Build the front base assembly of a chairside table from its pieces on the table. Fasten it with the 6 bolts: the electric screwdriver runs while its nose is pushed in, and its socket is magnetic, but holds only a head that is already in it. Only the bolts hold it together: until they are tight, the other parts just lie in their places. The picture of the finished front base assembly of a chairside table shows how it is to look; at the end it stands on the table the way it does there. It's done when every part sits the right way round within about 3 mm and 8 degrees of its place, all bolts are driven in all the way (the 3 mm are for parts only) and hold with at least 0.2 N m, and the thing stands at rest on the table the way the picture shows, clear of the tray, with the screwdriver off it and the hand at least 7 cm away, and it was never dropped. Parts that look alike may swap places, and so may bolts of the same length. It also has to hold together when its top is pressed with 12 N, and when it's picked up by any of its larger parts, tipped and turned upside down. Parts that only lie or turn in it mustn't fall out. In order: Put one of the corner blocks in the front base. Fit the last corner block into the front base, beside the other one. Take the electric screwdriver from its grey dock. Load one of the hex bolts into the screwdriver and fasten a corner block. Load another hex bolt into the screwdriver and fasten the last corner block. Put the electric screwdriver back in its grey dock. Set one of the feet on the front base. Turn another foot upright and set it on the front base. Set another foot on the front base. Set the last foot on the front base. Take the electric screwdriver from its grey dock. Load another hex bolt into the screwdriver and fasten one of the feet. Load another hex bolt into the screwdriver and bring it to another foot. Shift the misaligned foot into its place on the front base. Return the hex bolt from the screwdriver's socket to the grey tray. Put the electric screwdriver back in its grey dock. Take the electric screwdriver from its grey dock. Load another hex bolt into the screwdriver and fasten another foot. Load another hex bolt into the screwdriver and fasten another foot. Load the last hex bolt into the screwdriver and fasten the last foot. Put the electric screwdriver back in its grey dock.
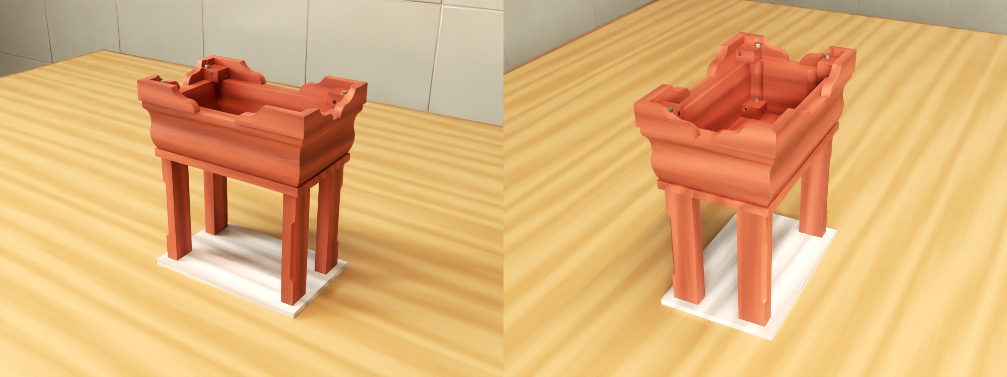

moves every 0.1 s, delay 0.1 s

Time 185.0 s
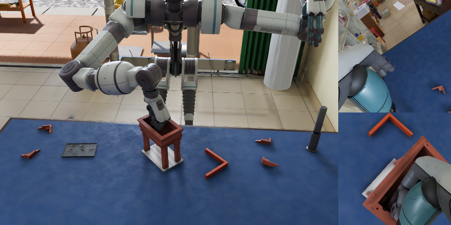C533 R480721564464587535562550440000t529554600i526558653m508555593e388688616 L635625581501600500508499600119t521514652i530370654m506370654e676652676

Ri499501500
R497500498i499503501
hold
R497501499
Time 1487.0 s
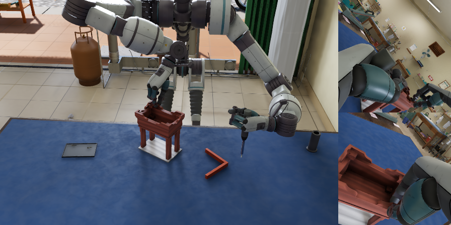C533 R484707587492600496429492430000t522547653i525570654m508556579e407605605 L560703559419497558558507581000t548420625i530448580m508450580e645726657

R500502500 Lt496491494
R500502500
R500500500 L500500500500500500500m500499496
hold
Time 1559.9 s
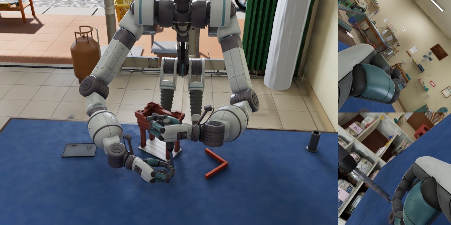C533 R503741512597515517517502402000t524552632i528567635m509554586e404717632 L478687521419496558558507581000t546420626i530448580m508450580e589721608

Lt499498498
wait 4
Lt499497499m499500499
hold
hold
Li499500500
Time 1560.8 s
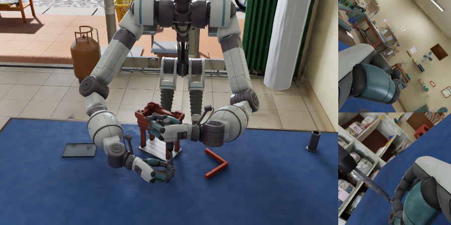C533 R503741512597515517517502402000t524552632i528567635m509554586e404717632 L478687521419496558558507581000t547420626i530448579m507450580e589721608

hold
hold
hold
Lt499497498m501500499
Li501500499
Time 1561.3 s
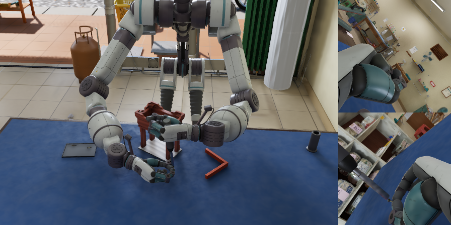C533 R503741512597515517517502402000t524552632i528567635m509554586e404717632 L478687521419496558558507581000t546420626i529448580m507450580e589721608

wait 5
Lt499497497
hold
hold
Lt499498498i500501499m499500499
hold
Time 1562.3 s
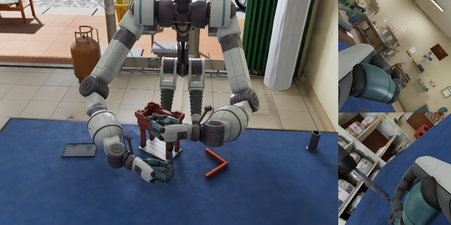C533 R503741512597515517517502402000t524552632i528567635m509554586e404717632 L478687521419496558558507581000t546420625i530448580m508450580e589721608

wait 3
Lt499497499
R496500499 Lm501500499
R488500498
R479500497
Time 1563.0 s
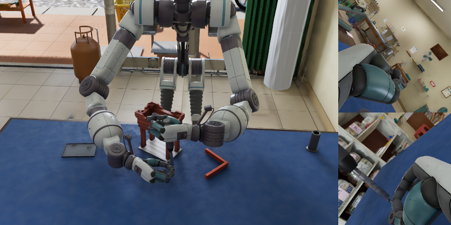C533 R502741512597515517517502401000t524552632i528567635m509554586e404716633 L478687521419496558558507581000t547420626i530448580m508450580e589721608

R474500496
R474499499501500501500
R477496505503501502500e479488506
R479495510505502504500
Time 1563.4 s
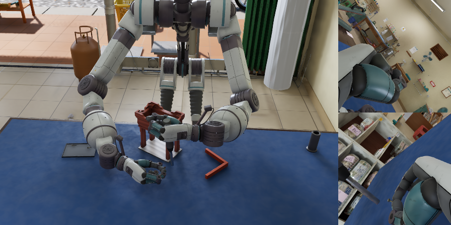C533 R492741511597515517517503401000t524552632i528567635m509554586e399714634 L478687521419496558558507581000t547420626i530448580m508450580e589721608

R478497512506503505500
R478501513507503506500
R480503513508503506500
R482502511507504505500 Lm499499499
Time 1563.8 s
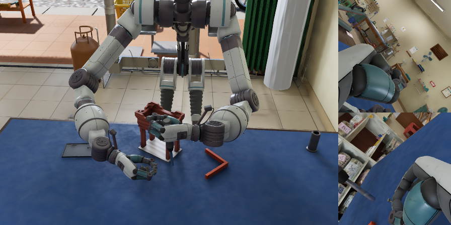C533 R483741516597521515512513402000t524552632i528567635m509554586e387707639 L478687521419496558558507581000t547420626i530448580m508450580e589721608

R483502510507504505500
R484502510507503505500 Lt498497497i499500500
R485500508506503506500 Lm500500499
R487501508506503506500e481475502
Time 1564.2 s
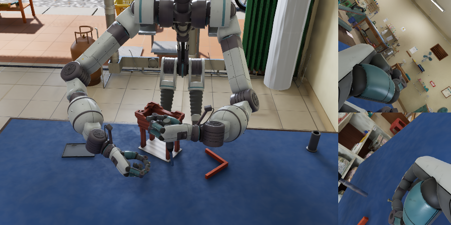C533 R476742520596526512506524403000t524552632i528567635m509554586e379699643 L478686521419496558558507581000t546420626i529448580m507450580e589721608

R487500507506503505500 Li501500500
R487501507506503505500
R488500507505503504500 Li501500499
R489500506505503504500 Lt499497499m501500499
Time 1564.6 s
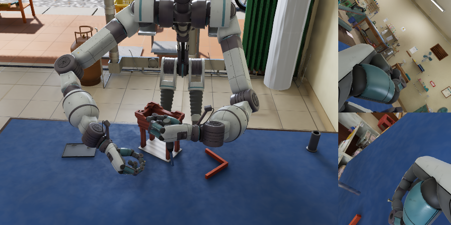C533 R471743523595531510499532405000t524552632i528567635m509554586e372690644 L478687521419496558558507581000t546420625i530448580m507450580e589721608

R489502507505503505500
R490500506505503505500
R490501506505504504500e490476500 Lt499497498
R491501506505503504500 Li500501500
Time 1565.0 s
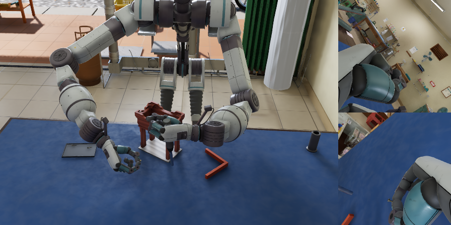C533 R467743526593536507493538408000t524552632i528567635m509554586e368682644 L478687521419496558558507581000t546420626i530447580m508450580e589721608

R490500506505503504500
R491501506505503504500
R491500505505504505500 Li500501499m500500499
R491500505505504505500
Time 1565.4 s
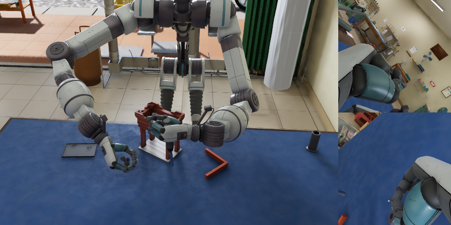C533 R463744528592540505486544411000t524552632i528567635m509554586e365674644 L478687521419496558558507581000t546420626i530448580m508450580e589721608

R490500506504504504500
R491502506504503504500 Lt500498497
R491502506505503505500 Lm499500499
R490500505505504505500
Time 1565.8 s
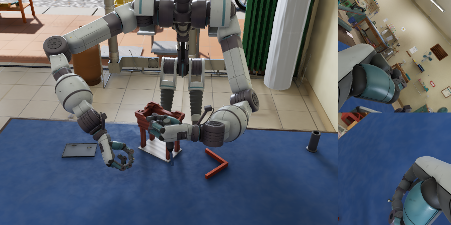C533 R459744530589545503479548415000t524552632i528567635m509554586e363667645 L478687521419496558558507581000t547420626i530448580m508450580e589721608

R490500506505504505500
R490500507505504505500e496482500 Lt499497499
R491500506505505505500
R491500506505505505500
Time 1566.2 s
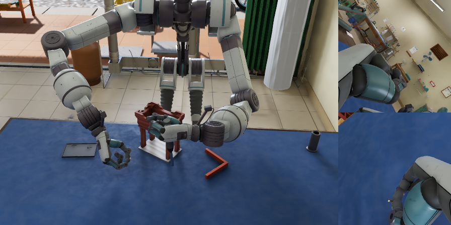C533 R455745532586550501470553421000t524552632i528567635m509554586e361660645 L478687521419496558558507581000t547420626i530448580m507450580e589721608

R491501506505505505500 Lm501500499
R490501506505505505500
R490500507505505505500 Li500500499
R489500507505505506500
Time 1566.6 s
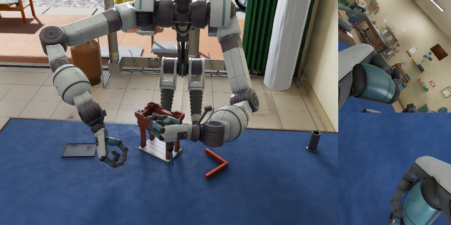C533 R451745535583556498461556427000t524552632i528567635m509554586e360656646 L478687521419496558558507581000t547420626i530448580m508450580e589721608

R490501506505505506500e498490501 Lt498497498
R490502506505505505500
R490501506505505505500
R489501507505506506500
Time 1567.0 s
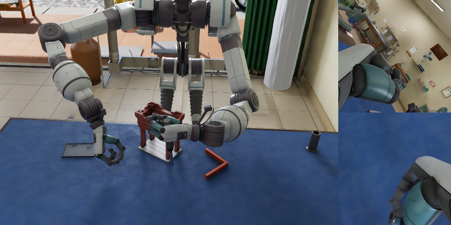C533 R446746537579561496452558434000t524552632i528567635m509554586e359653647 L478687521419496558558507581000t546420626i530448580m508450580e589721608

R489500506504506506500 Lt499497498i501500499
R489500506504506506500
R490501506505506506500
R490501507505506506500e500492498
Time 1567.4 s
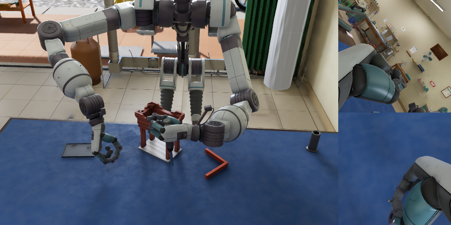C533 R442747540573568493442558443000t524552632i528567635m509554586e358651648 L478687521419496558558507581000t546420626i530448579m508450580e589721608

R489502507505506506500 Lm499500498
R489501507504506507500
R489500507504506507500
R490501508504506506500 Lm500500499
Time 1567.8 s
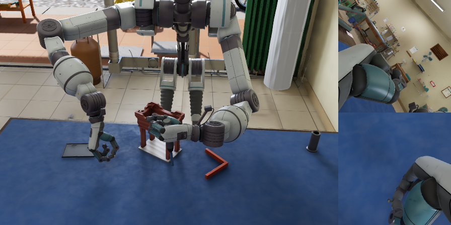C533 R437748543566574492432555452000t524552632i528567635m509554586e358649648 L478686521419496558558507581000t546420626i530448579m507450580e590721608

R489502507504507506500
R489502507504507506500 Li500501500
R490502507504507507500
R490502508504506507500
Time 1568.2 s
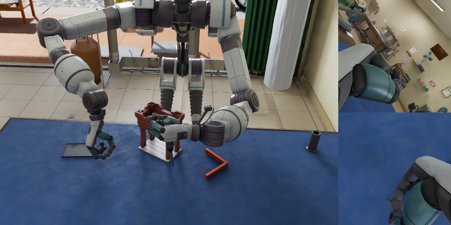C533 R432749546559580490424552462000t524552632i528567635m509554586e358648648 L478687521419496558558507581000t546420626i530448580m507450580e590721608

R489501507503506507500
R488501507503507506500 Lm501500499
R488501506503507506500e502495496 Li499500500
R489501507503507507500
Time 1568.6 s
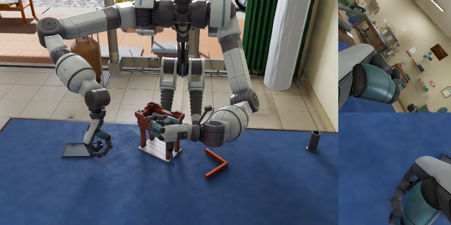C533 R427750549551585488416547472000t524552632i528567635m509554586e358647647 L478687521419496558558507581000t546420626i530448580m508450580e590721608

R489500507503506507500
R488502508503506507500 Li500500499
R487502508503507507500 Lm500499499
R487503508503507507500 Li501500499
